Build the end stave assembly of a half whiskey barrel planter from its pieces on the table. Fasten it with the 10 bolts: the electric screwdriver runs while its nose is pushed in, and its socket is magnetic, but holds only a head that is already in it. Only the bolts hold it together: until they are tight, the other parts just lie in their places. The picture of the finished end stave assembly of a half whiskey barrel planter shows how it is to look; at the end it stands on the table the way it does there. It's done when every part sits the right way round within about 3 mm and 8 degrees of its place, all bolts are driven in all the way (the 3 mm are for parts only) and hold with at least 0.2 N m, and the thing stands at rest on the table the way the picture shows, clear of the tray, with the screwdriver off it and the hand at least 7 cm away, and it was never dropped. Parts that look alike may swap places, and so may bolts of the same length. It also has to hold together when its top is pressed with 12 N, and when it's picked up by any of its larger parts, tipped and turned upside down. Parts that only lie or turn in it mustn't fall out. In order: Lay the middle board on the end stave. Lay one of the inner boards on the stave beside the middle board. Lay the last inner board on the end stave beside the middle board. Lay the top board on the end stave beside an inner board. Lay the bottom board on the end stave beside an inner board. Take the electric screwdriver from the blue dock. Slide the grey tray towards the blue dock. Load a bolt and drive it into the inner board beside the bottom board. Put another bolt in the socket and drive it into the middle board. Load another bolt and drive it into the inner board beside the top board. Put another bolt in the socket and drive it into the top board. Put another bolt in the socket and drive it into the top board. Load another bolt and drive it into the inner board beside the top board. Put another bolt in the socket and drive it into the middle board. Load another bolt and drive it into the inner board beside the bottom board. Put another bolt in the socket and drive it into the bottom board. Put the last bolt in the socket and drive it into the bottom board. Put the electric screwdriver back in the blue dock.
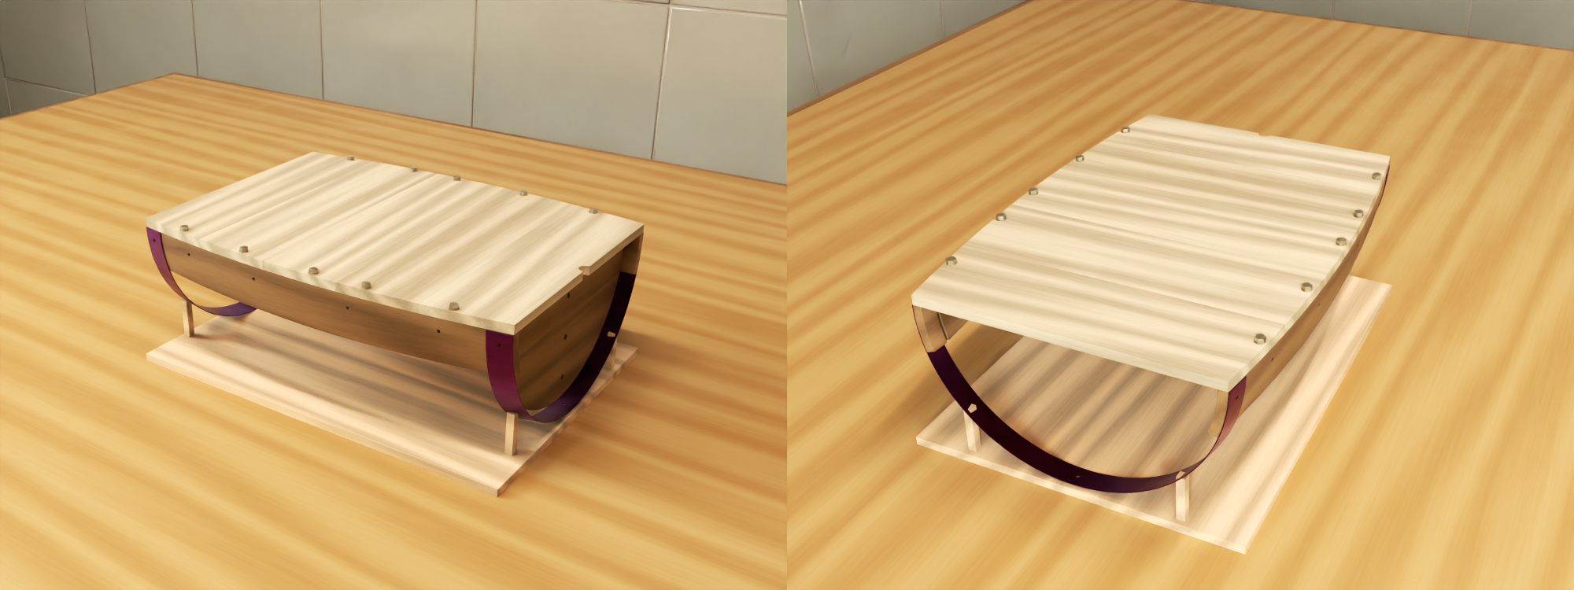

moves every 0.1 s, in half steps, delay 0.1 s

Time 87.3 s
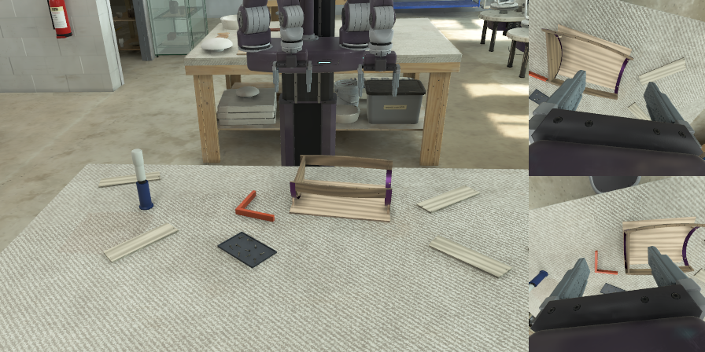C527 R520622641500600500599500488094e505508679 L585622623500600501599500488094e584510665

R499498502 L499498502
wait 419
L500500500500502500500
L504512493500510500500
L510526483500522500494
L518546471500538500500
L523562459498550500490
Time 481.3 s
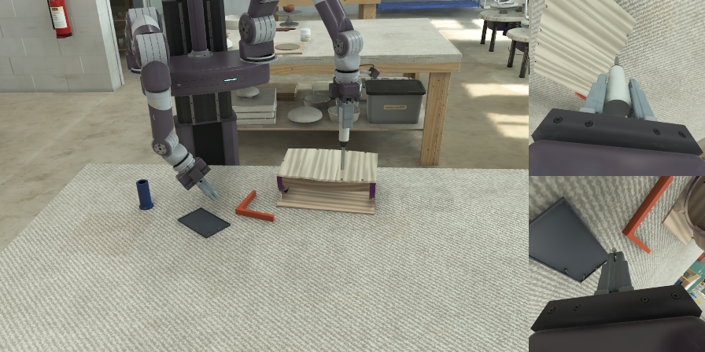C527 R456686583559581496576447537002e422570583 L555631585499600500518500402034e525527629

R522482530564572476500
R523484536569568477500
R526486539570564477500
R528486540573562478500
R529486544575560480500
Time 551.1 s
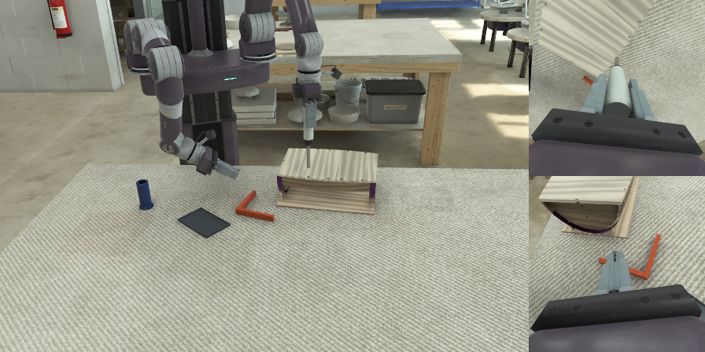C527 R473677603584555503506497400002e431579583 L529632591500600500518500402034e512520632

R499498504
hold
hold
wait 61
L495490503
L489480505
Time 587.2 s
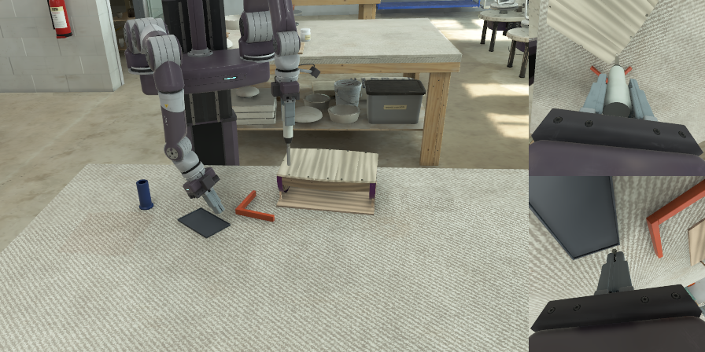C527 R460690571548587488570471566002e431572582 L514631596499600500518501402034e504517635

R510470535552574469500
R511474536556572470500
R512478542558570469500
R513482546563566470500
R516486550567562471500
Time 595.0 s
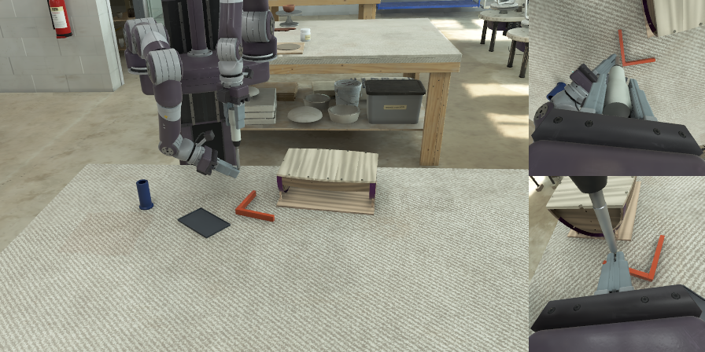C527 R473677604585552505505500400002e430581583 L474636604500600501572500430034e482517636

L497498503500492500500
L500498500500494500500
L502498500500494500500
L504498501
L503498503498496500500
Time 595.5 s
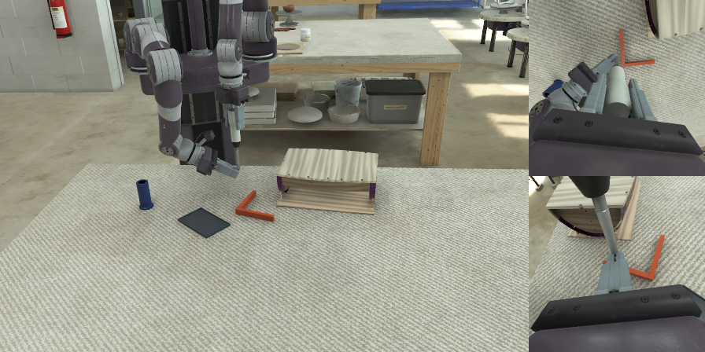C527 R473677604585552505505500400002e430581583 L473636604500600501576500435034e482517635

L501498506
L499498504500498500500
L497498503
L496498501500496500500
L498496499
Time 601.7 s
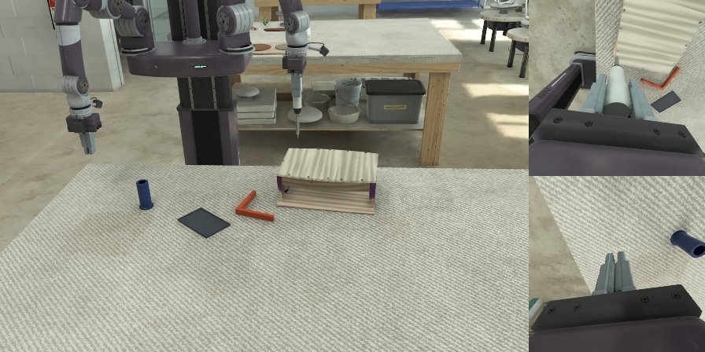C527 R350662624500600500599500487005e356538641 L524627646499600500479500402034e499510671

hold
hold
hold
hold
hold
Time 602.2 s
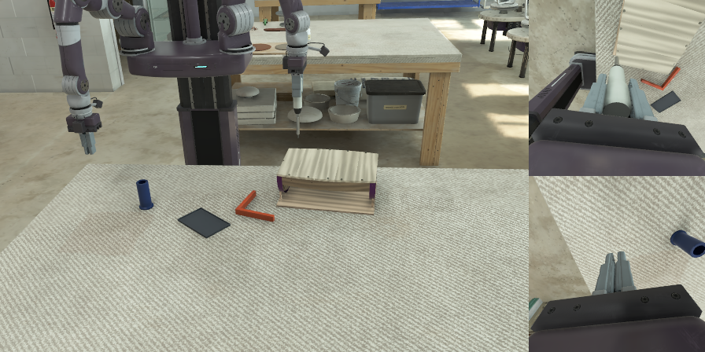C527 R350662625500600500599500487005e356537641 L524627646500600500479500402034e499510671

hold
hold
hold
hold
hold
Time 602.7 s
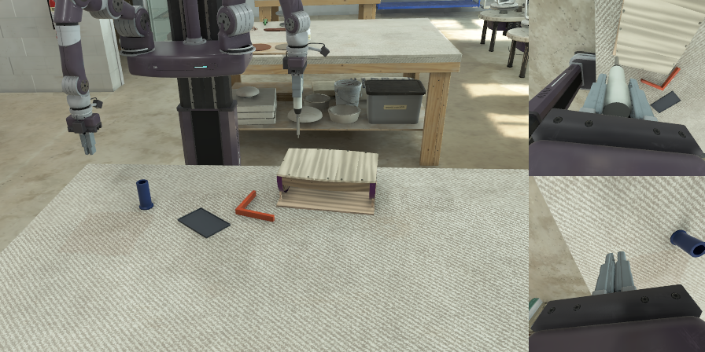C527 R350662624500600500599500487005e356537641 L524627646499600500479500402034e500510671

hold
hold
hold
hold
hold
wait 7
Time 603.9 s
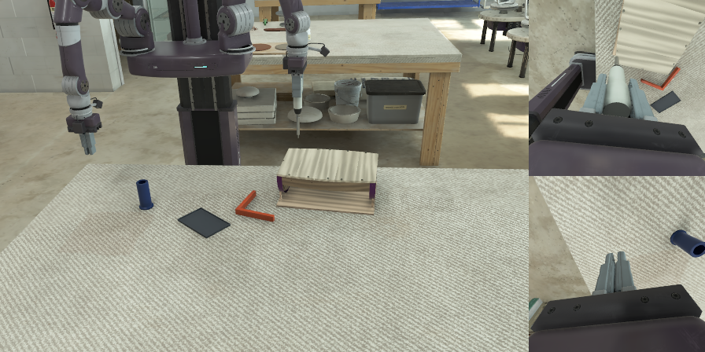C527 R350662624500600500599500487005e356537641 L524627646499600500479500402034e500510671

hold
hold
hold
hold
hold
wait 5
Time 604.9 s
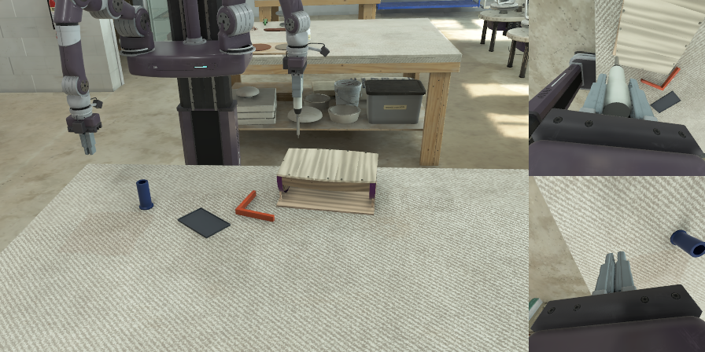C527 R350662624500600500599500487005e356537641 L524627646499600500479500402034e500510671

hold
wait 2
L499498502
L500504502
L500514502
L501524504
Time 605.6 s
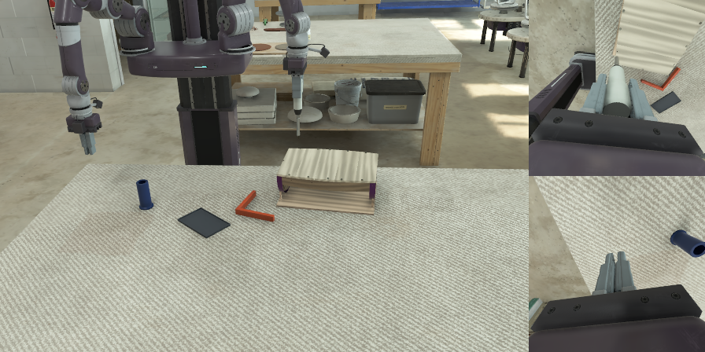C527 R350662624500600500599500487005e356537641 L525628646500600500479500402034e500510671

L503528503
L502520501
L499510502
L499502502
hold
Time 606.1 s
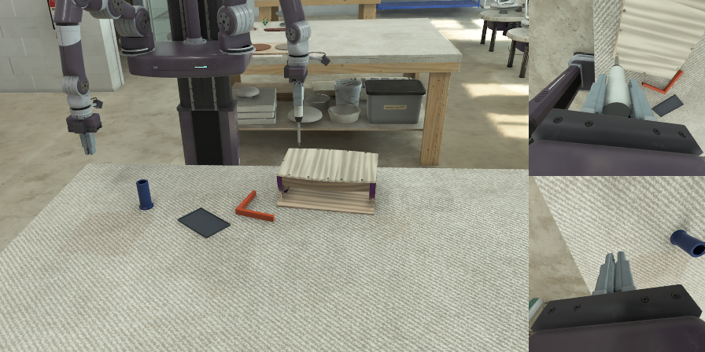C527 R350662624500600500599500487005e356537641 L525634646499600500479500402034e503514668

hold
hold
hold
hold
hold
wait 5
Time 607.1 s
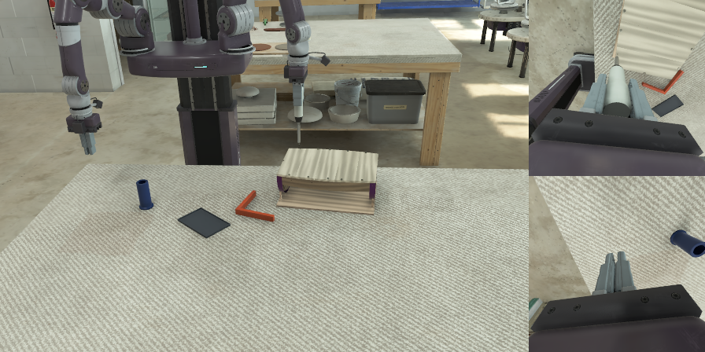C527 R350662624500600500599500487005e356537641 L525634646499600500479500402034e504514668

L500500502
L504506499
L506508499
L504506501
L500504502
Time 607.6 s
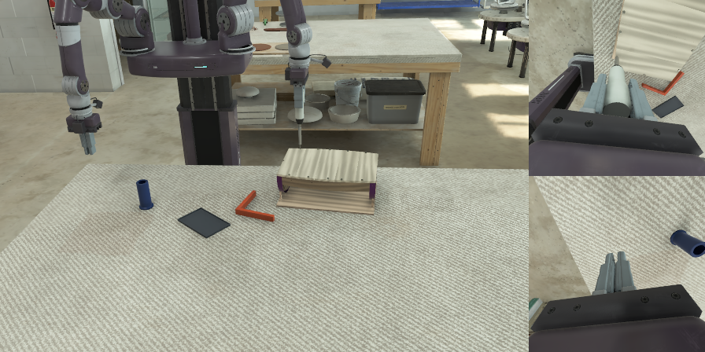C527 R350662624500600500599500487005e356537641 L526636645499600500479500402034e505516666

L499502502
L499502502
L499502502
L499500502
hold
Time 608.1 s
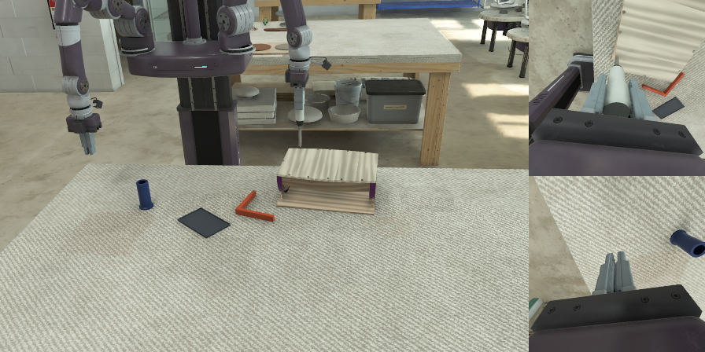C527 R350662624500600500599500487005e356537641 L526638645499600500479500402034e506517666

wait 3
L499498502
L499500502
L499502502
L500504502
L500506502
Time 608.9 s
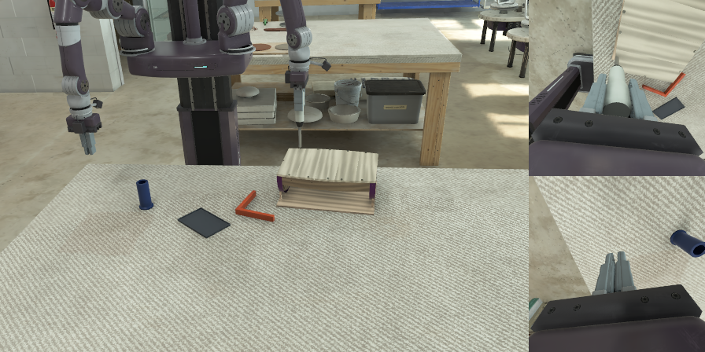C527 R350662624500600500599500487005e356537641 L526639645500600500479500402034e506517665

L499508502
L499510502
L499508502
hold
L500506502
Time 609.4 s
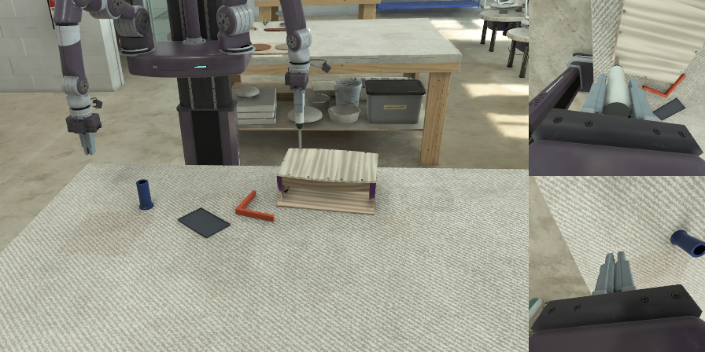C527 R350662624500600500599500487005e356537641 L526640645500600500480500402034e507518664

hold
hold
hold
hold
L499506502
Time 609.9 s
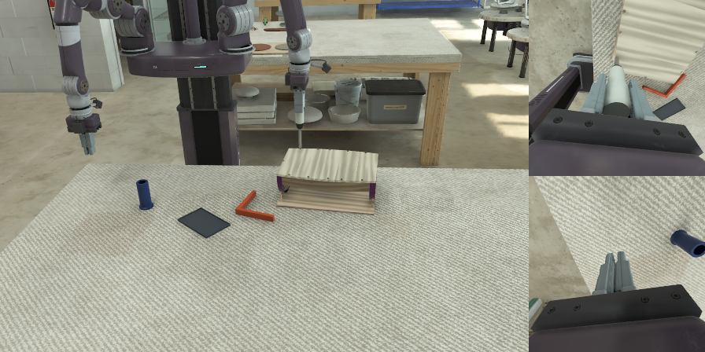C527 R350662624500600500599500487005e356538641 L526640645499600501480500402034e507519664

hold
hold
L501506504498502500500
hold
hold
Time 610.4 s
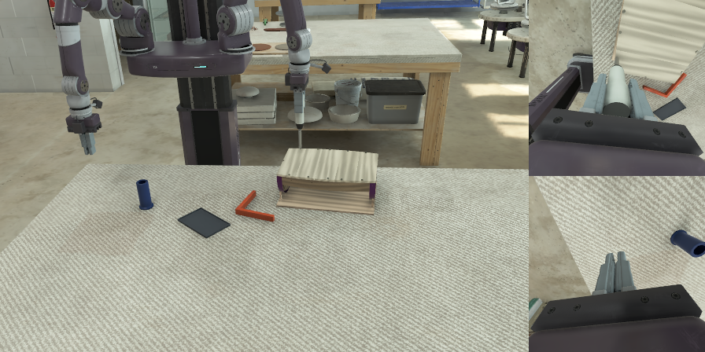C527 R350662624500600500599500487005e356537641 L526640645499600500479500402034e507519664

L499506502
hold
hold
L500506502
hold
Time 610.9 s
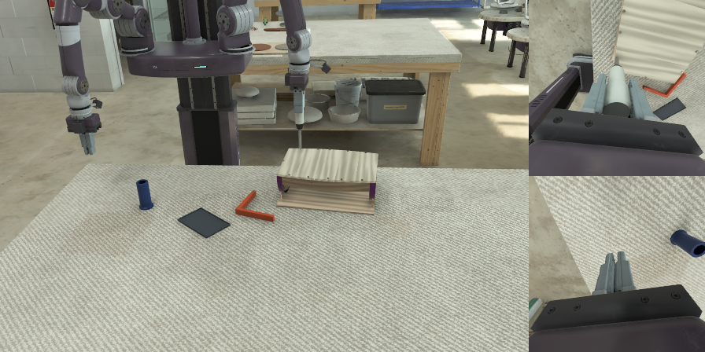C527 R350662624500600500599500487005e356537641 L526640645500600500479500402034e507519664

hold
L500506502
hold
hold
L499506502
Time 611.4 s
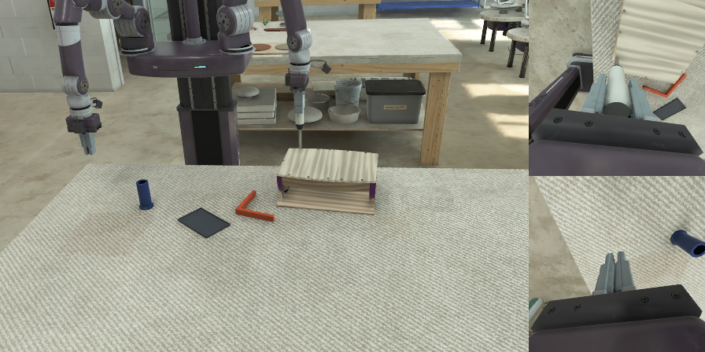C527 R350662624500600500599500487005e356537641 L526641645499600500479500402034e507519664

hold
hold
L500506502
L500506502500500500490
L500506502500500500490
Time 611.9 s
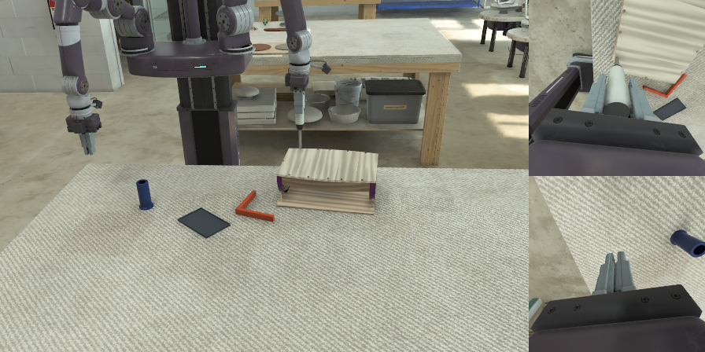C527 R350662624500600500599500487005e356537641 L526641645499600500479500402034e507519664

L500506502500500500490
L499506502498500500490
hold
hold
L500506502500500500500
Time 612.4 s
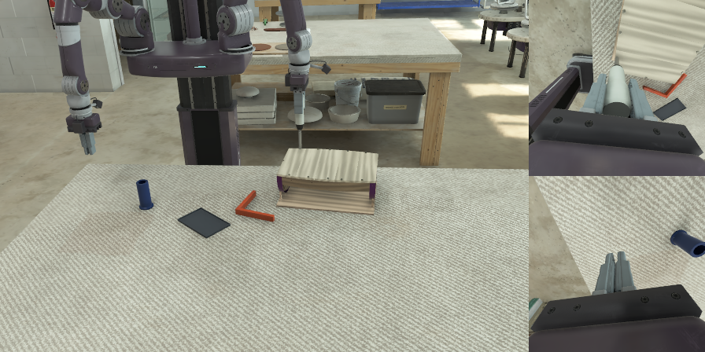C527 R350662624500600500599500487005e356537641 L526641645500600500479500402034e507519664

hold
hold
hold
hold
hold
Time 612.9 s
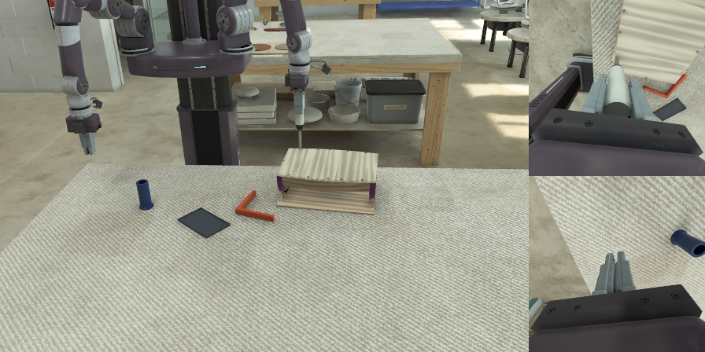C527 R350662624500600500599500487005e356537641 L526641645500600500479500402034e507519664

hold
hold
hold
hold
L499504502500504500490
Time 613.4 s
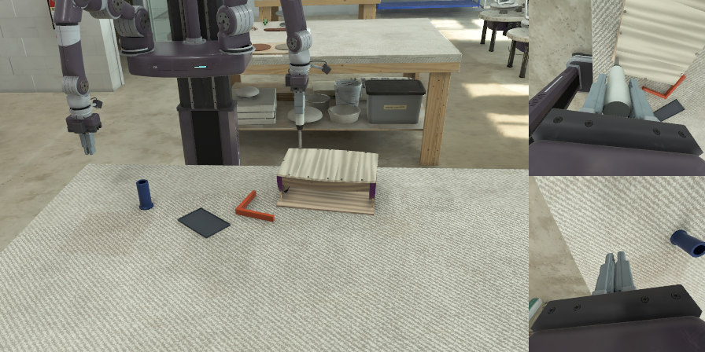C527 R350662624500600500599500487005e356537641 L526641645500600500481500402035e508519664

L499504502498504500490
L499506502498502500490
hold
hold
L499504502500500500490
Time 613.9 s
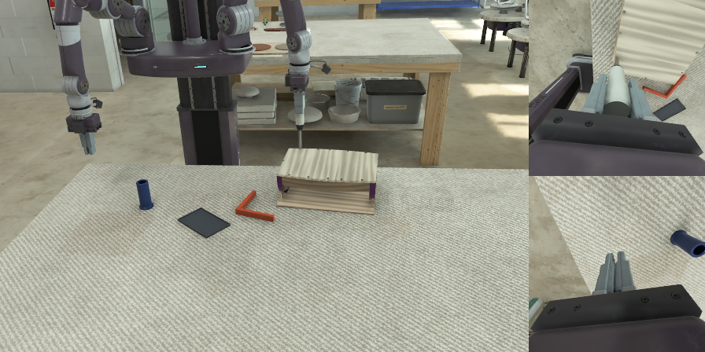C527 R350662624500600500599500487005e356537641 L526641645500600500479500402035e507519664

L499506502500500502490
L499506502499500502490
L499504502498500500490
hold
hold
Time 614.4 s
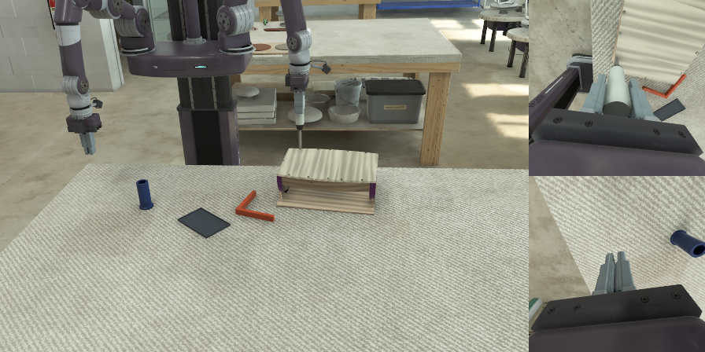C527 R350662624500600500599500487005e356537641 L526641645500600500479500402035e507519664

L499506502
L499508502
L499506502500496502500
L499498502500492502500
L499480502
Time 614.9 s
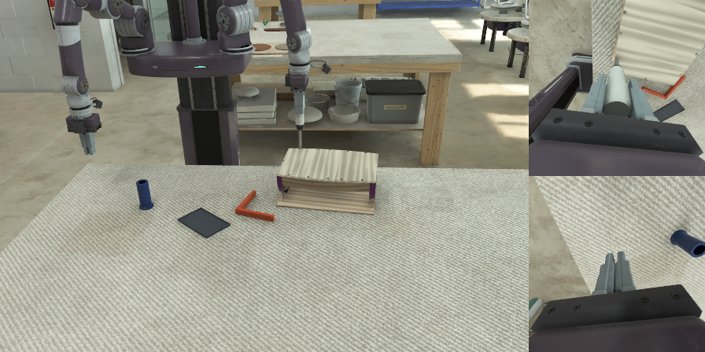C527 R350662624500600500599500487005e356537641 L526641645500600500482500402035e507519664

L499464502
L499452502
L497456505
L499476504
hold
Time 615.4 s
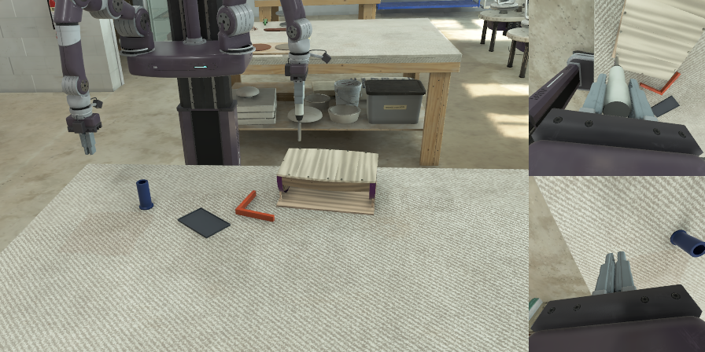C527 R350662624500600500599500487005e356537641 L526632645500600500483500401035e503513668

hold
hold
hold
hold
hold
hold
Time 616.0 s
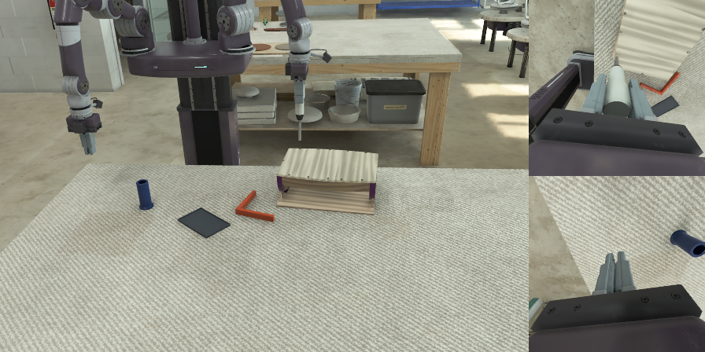C527 R350662624500600500599500487005e356537641 L526632645499600500483500401035e503513669

hold
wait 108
L496494501
L487486499
L469478493
L443470485
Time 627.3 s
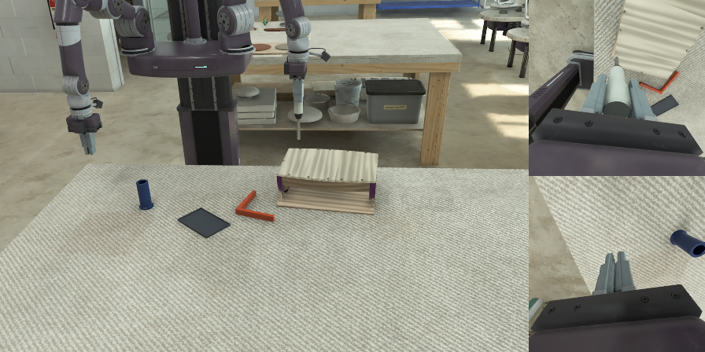C527 R350662624500600500599500487005e356537641 L524630645500600500483500401035e502512669

L421466478
L405472474498502500500
L401478473
L401482473
L401486473
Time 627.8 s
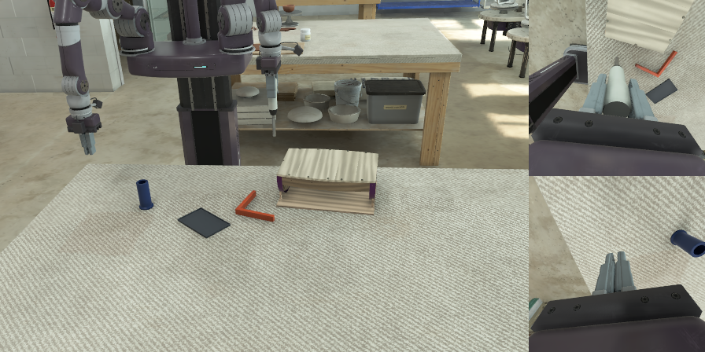C527 R350662624500600500599500487005e356537641 L501623638501600500482500402035e487506670

L401492473
L400494471
L398494471499502504500
L399494473
L399498473500502502500
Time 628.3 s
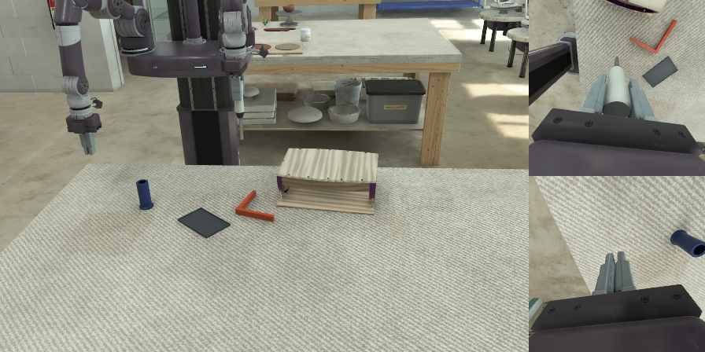C527 R350662624500600500599500487005e356537641 L473622629501600500481500402035e475506668

L399500473
L398500471
L400500469
L400502469
L398504471499502502500
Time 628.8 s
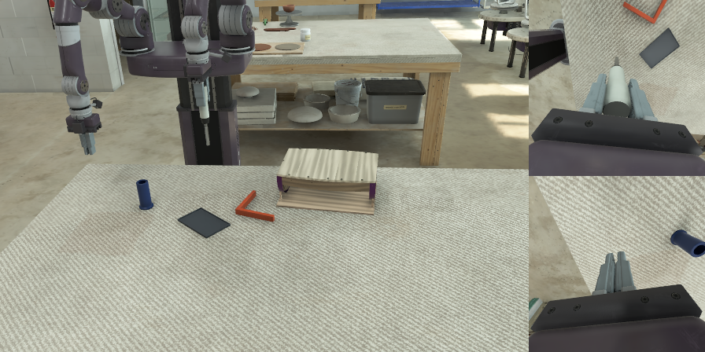C527 R350662624500600500599500487005e356537641 L446622621501600501481501402035e461509661

L401508473
L400508471
L400512471
L403514472
L407518473
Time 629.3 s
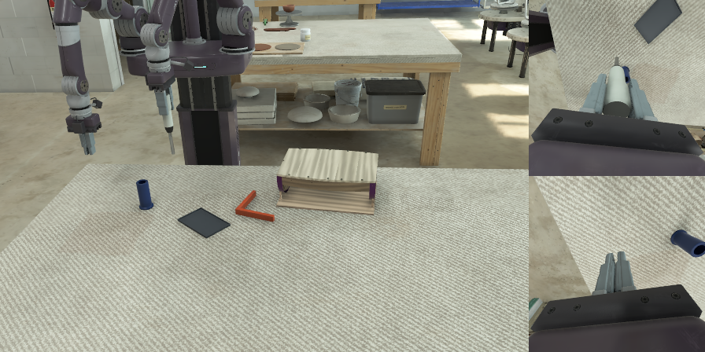C527 R349662624500600500599500487005e356537641 L418626613501600501480501402035e446517654

L411520474499502502500
L423522480
L440522484
L458522488
L473522492
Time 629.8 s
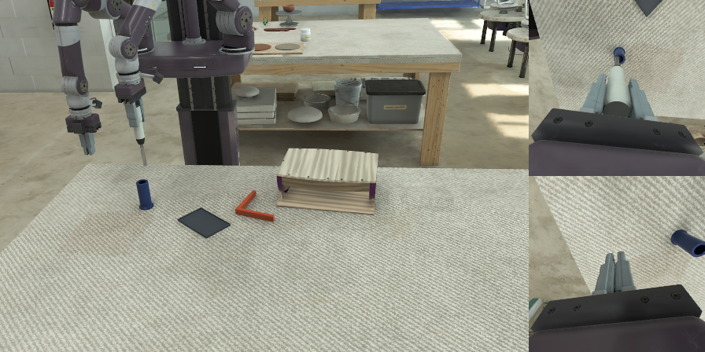C527 R349662624500600500599500487005e356537641 L397632607501600501479501402035e433530648

L487516499
L496508501
L502502501
hold
hold
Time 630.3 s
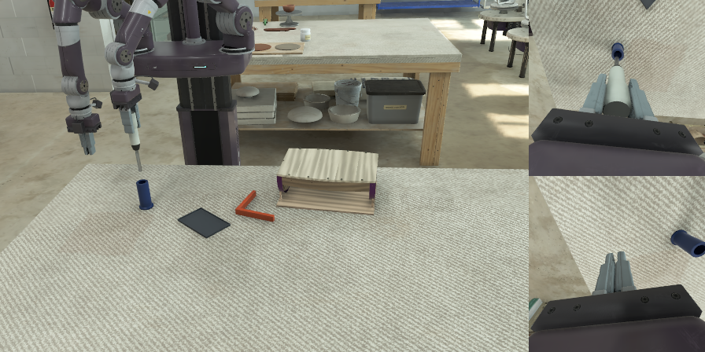C527 R349662624500600500599500487005e356537641 L394636606500600500479500402035e430535647

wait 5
L500498502
L500506500
L502516500
L502526500
L502536500
L502546500
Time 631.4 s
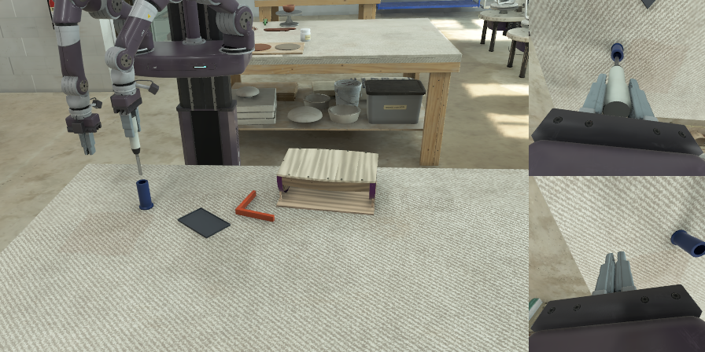C527 R349662624500600500599500487005e356537641 L394640605500600500479500402035e429538646

L502552500
L502556501
L503558503
L502554501
L502544501
